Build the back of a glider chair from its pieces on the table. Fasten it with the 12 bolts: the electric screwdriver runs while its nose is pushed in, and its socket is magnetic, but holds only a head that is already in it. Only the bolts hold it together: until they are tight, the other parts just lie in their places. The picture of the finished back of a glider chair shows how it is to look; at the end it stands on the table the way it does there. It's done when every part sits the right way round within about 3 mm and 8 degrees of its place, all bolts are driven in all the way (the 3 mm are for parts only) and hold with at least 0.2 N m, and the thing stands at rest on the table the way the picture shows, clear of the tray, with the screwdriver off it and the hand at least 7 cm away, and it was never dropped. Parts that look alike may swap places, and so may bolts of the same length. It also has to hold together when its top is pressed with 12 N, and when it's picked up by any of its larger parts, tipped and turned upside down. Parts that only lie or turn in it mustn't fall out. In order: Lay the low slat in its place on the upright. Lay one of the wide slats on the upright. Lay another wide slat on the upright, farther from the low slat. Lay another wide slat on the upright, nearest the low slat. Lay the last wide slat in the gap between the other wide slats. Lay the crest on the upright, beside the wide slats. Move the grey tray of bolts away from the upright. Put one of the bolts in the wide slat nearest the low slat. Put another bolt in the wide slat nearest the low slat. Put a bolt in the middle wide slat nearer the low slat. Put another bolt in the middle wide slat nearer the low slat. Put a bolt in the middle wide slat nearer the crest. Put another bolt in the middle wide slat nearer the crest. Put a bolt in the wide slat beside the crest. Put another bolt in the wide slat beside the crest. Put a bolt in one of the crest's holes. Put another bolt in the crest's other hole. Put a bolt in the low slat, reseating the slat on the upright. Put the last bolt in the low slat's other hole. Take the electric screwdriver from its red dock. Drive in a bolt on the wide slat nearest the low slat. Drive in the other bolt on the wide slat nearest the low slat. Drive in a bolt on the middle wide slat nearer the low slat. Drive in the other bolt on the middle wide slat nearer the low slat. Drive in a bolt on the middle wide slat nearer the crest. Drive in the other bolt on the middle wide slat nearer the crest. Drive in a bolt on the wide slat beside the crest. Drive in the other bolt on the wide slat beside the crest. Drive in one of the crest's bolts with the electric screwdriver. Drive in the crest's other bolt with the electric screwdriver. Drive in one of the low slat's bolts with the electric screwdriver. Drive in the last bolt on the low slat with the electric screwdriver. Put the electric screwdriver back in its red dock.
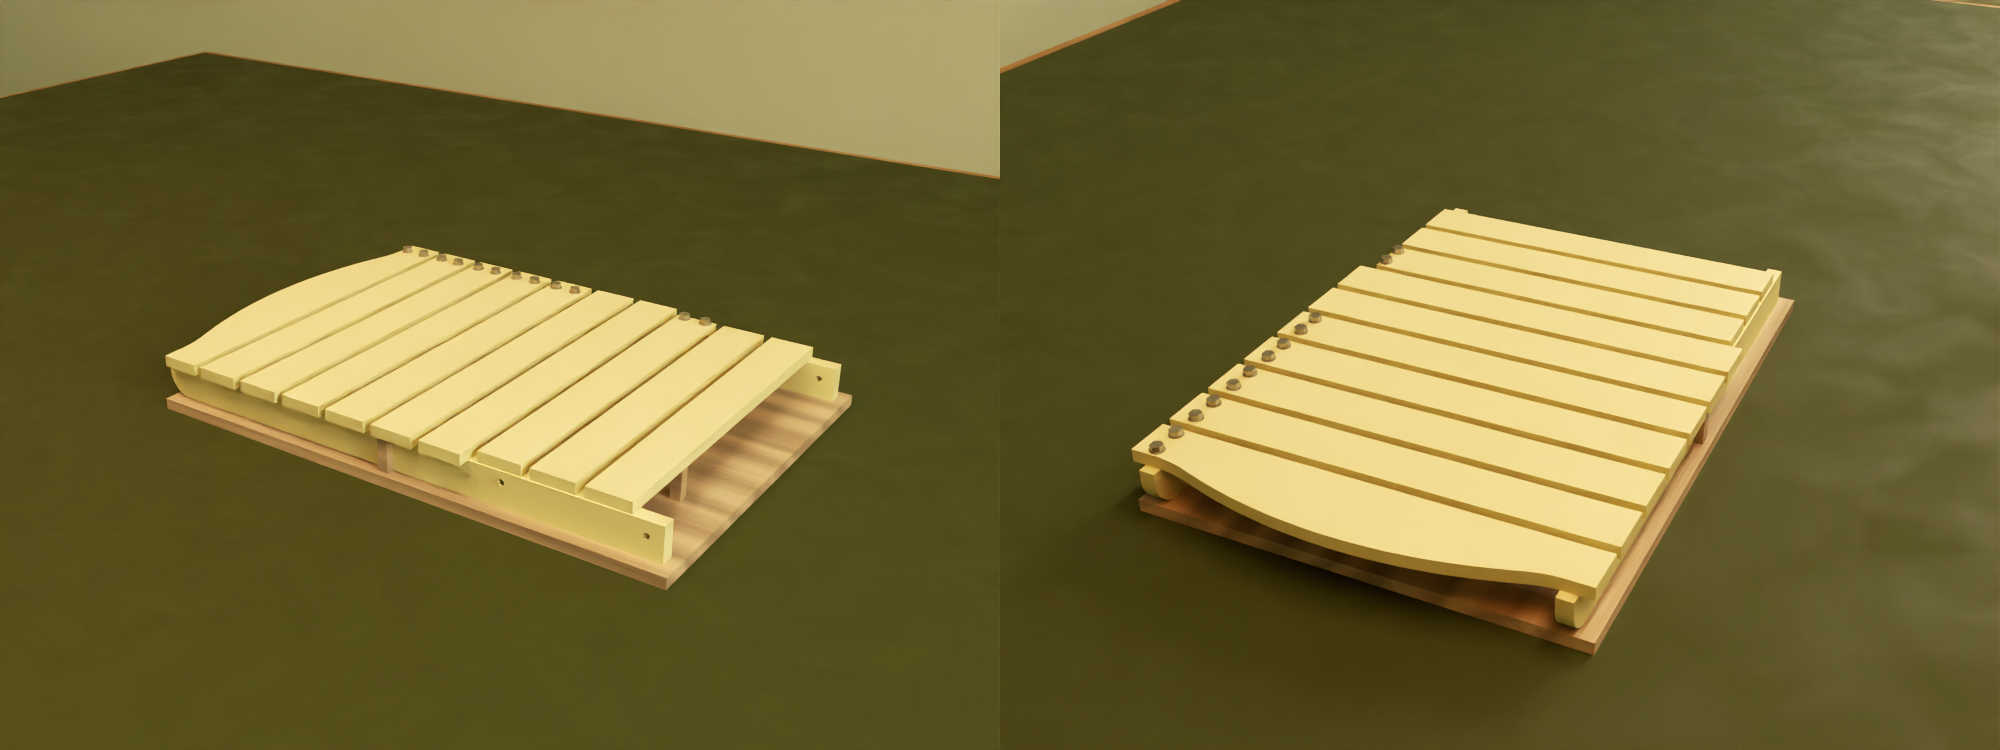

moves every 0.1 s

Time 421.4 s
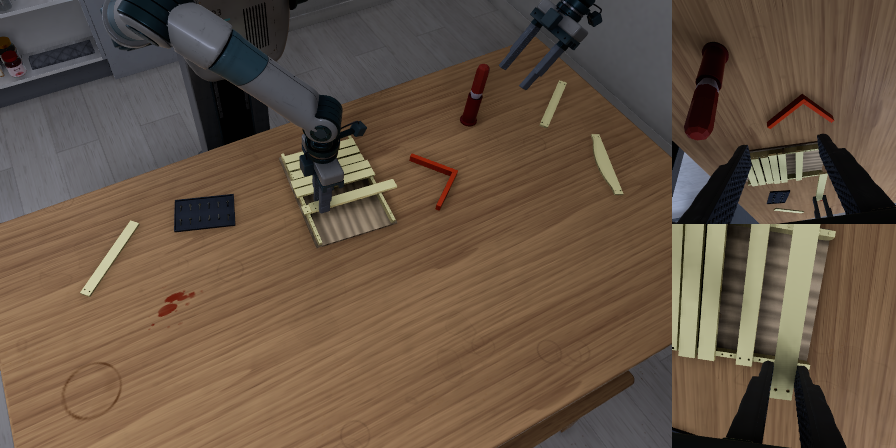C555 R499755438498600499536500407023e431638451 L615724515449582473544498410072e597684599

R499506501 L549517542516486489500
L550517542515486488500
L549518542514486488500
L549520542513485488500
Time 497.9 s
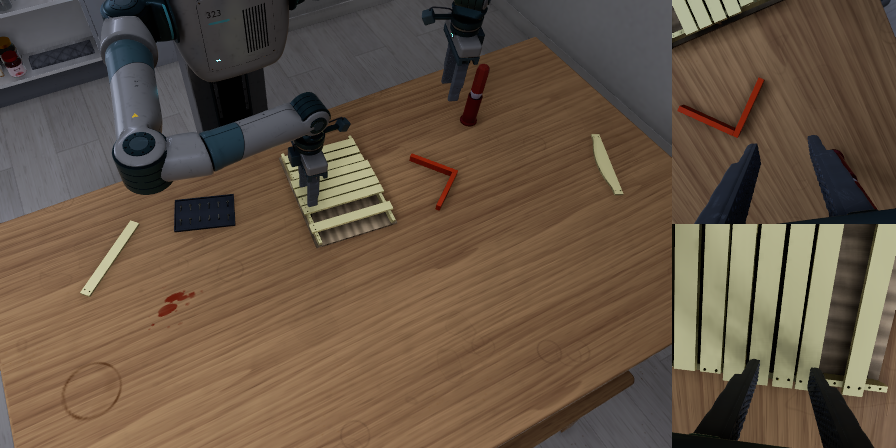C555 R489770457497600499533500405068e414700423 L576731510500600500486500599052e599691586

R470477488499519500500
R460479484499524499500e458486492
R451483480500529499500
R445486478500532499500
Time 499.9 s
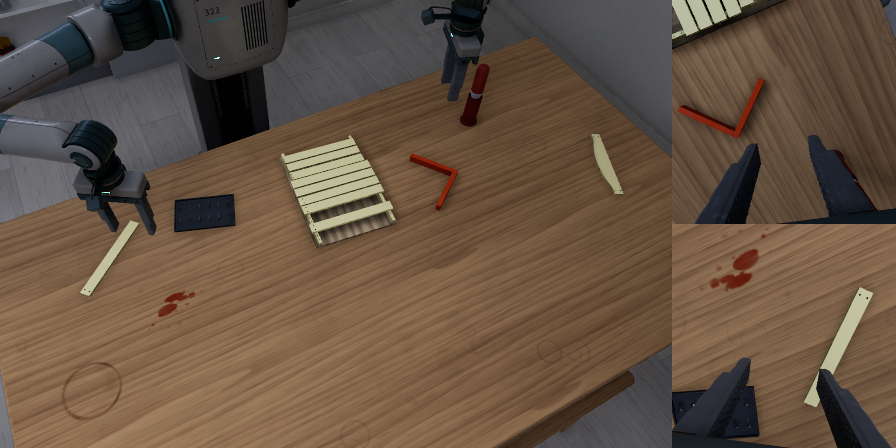C555 R395753417500600501401500513072e315694446 L575731509500600500486500599052e599690586

R467501487500520501500
R476501491500514501500
R486500495499509501500
hold
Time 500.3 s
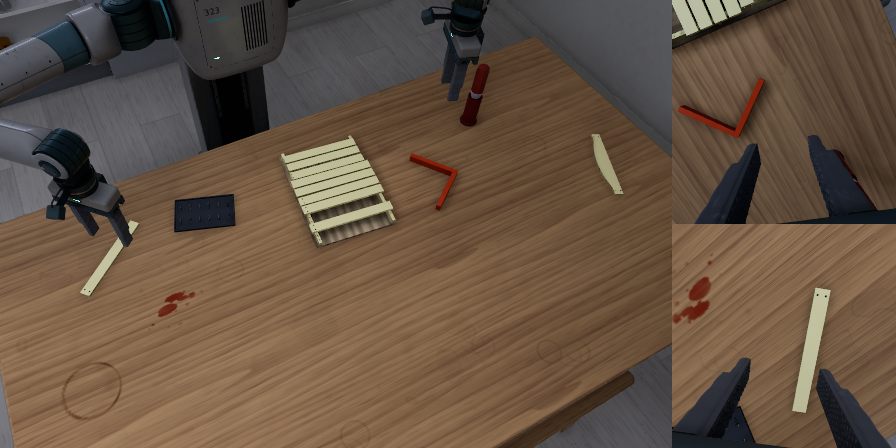C555 R385753413500600501406500533072e309695451 L575731509500600500486500599052e599690586

R498499500
hold
hold
hold
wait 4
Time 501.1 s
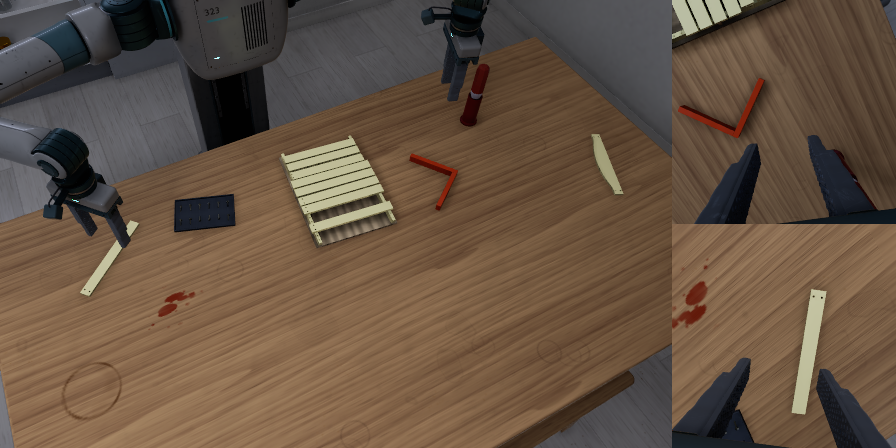C555 R384753413500600500406500534072e309695451 L575731509500600500486500599052e599690586

B494500500
B481501500
B468502500
B464502500
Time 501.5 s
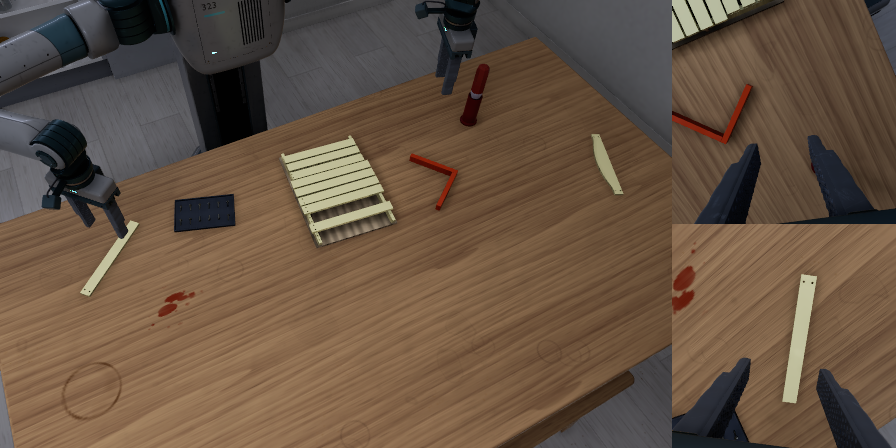C555 R380753422500600500406500534072e306695458 L571731518500600500486500599052e596689593

B471501500
B486501500
L502503494
hold
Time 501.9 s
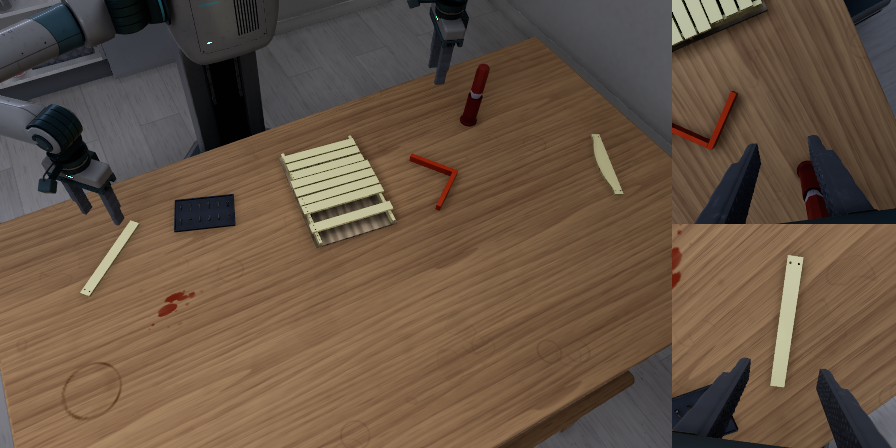C555 R378753426500600500406500534072e303695465 L569731523500600500486500599052e593690600

hold
hold
hold
hold
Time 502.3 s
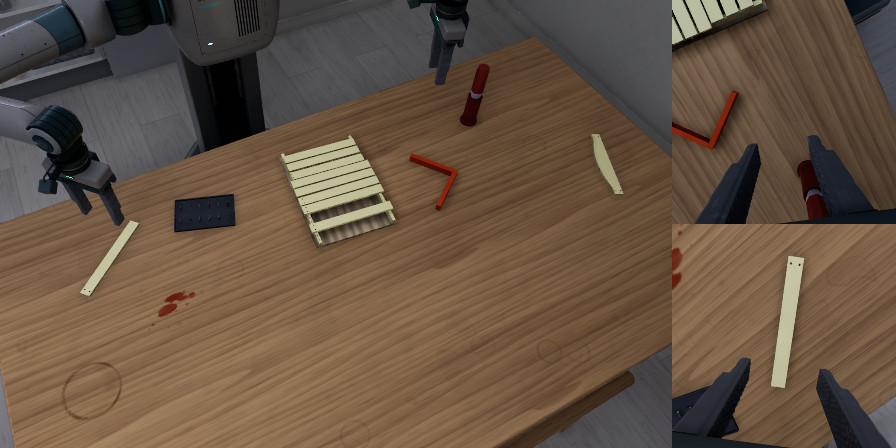C555 R378753427500600500406500534072e303695465 L569731523500600500486500599052e593689600

hold
hold
hold
hold
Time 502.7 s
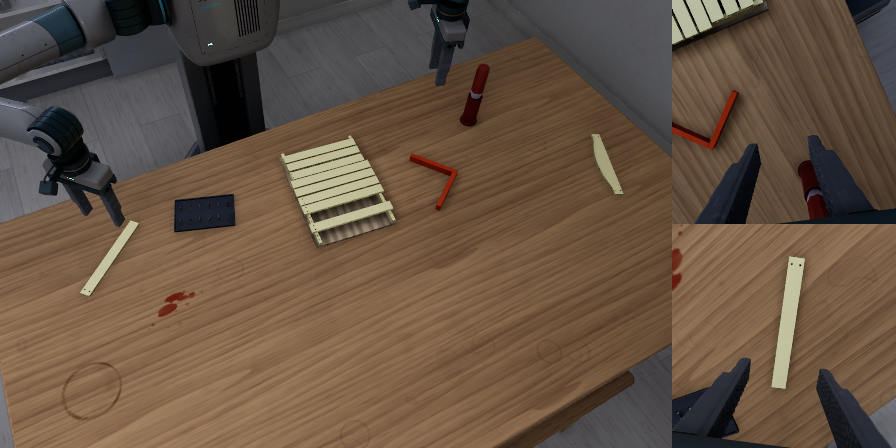C555 R378753427500600500406500534072e303695465 L569731523500600500486500599052e593690600

hold
hold
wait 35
R499500500500500500468
R499502497
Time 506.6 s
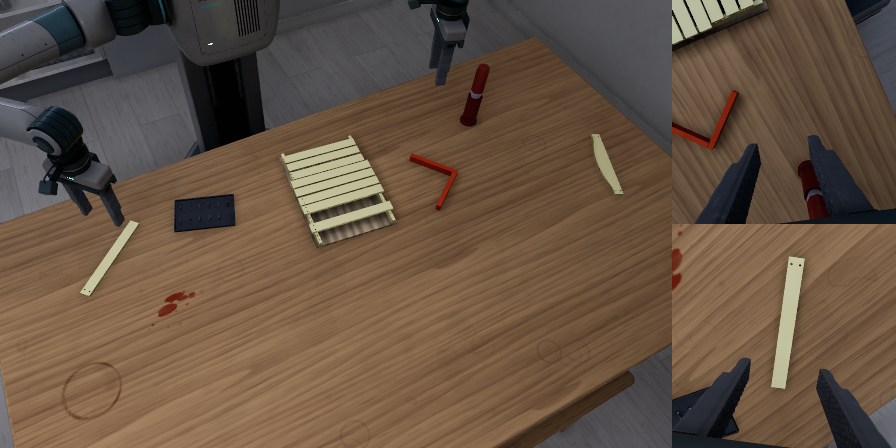C555 R378753426500600500406500534072e303695465 L569731523500600500486500599052e593689600

R497506494
R496511488
R494515482
R492519477
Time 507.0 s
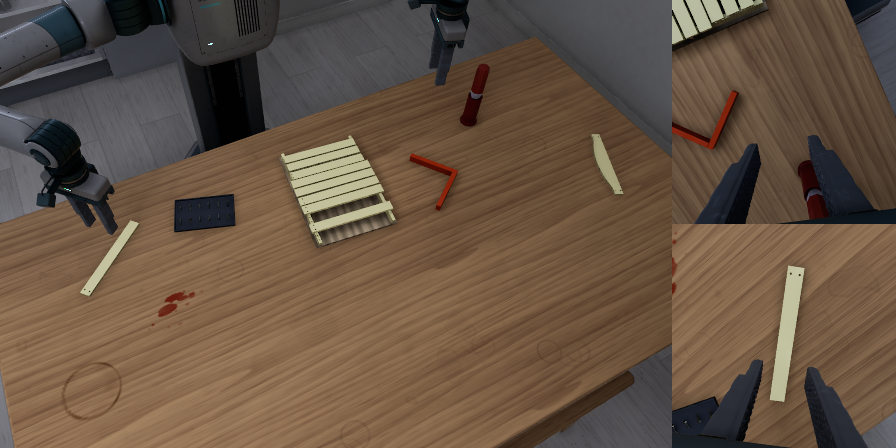C555 R376758421500600501406499534040e303696465 L569731523500600500486500599052e593690600

R489523472
R488526469
R488528468
R489528468
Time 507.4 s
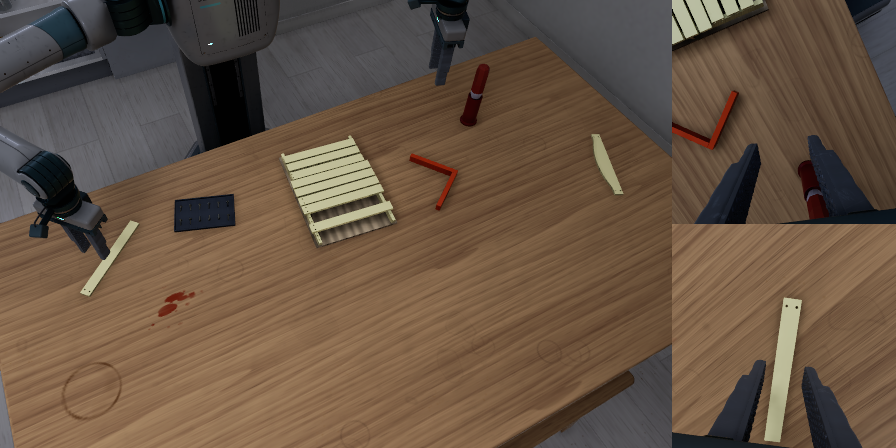C555 R372768410500600501406499534040e305698463 L569731523500600500486500599052e593690600

R490527471
R491525475499499500500
R492523480
R495519486
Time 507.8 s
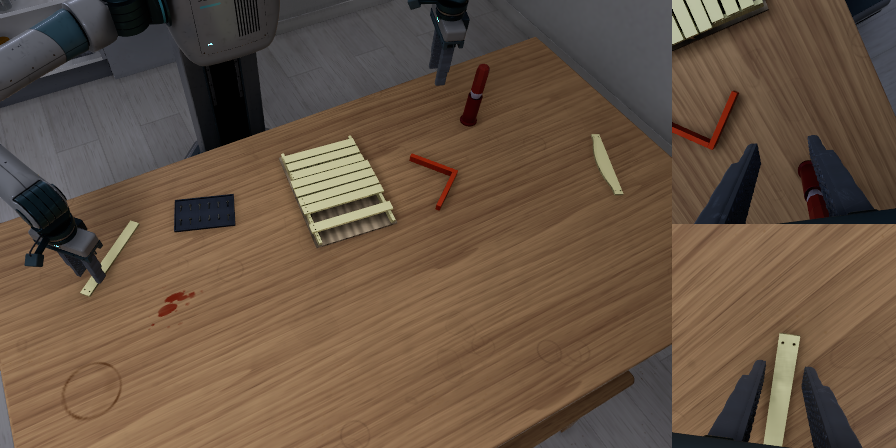C555 R369777401500600501406499533040e308701460 L569731523500600500486500599052e593689600

R497516492
R498511496
R498508499
R498505500
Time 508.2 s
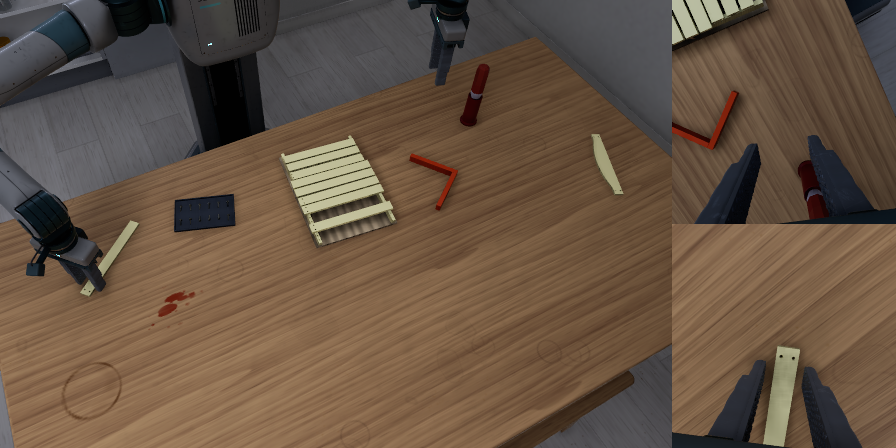C555 R369781400500600501406500533040e309703459 L569731523500600500486500599052e593689600

hold
hold
hold
R500499501
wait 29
R500500501
R500500501500500500496
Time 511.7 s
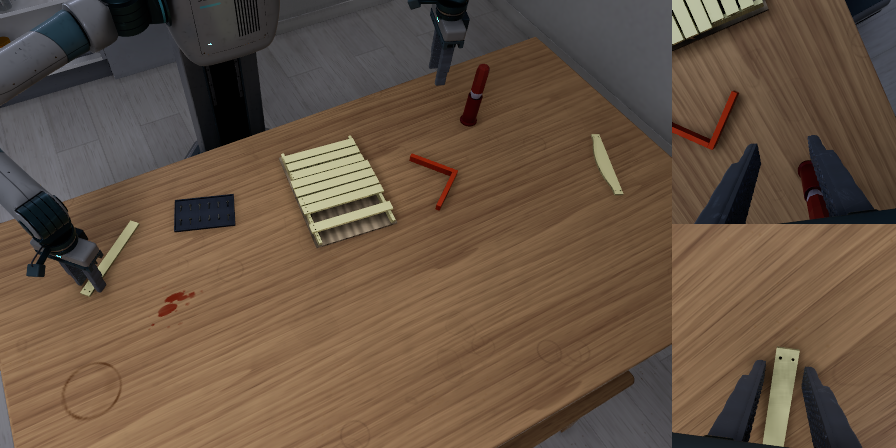C555 R369782400500600500406500533039e309703459 L569731523500600500486500599052e593689600

hold
R500500501500500500496
hold
R499499501500500500496
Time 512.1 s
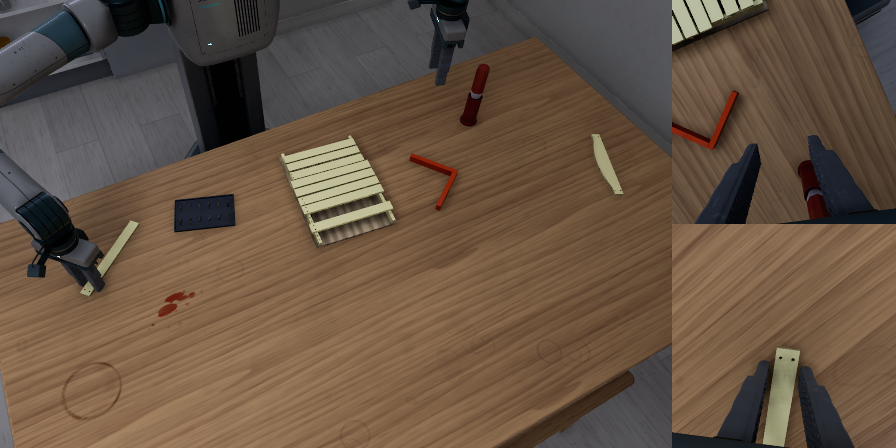C555 R369782400500600500406500533027e309703459 L569731523500600500486500599052e593689600

hold
R499499501500500500496
R500499501
R500499501499500500496
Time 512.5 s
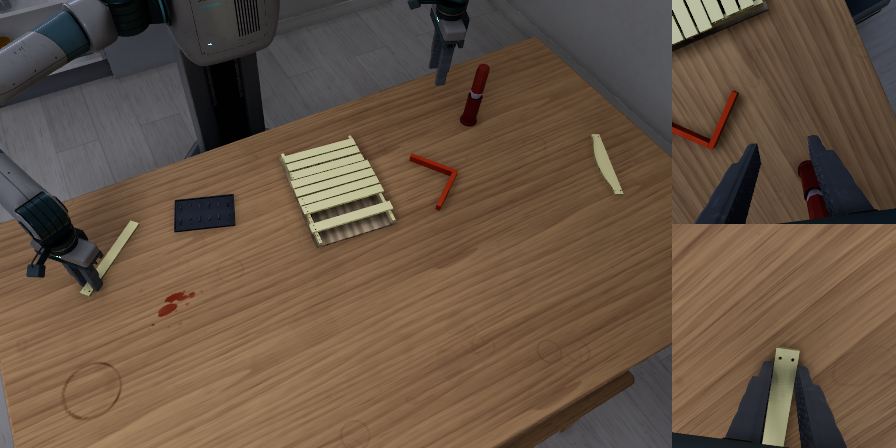C555 R368782400500600501406500533024e309703459 L569731523500600500486500599052e593689600

hold
hold
R500496501
R500492501
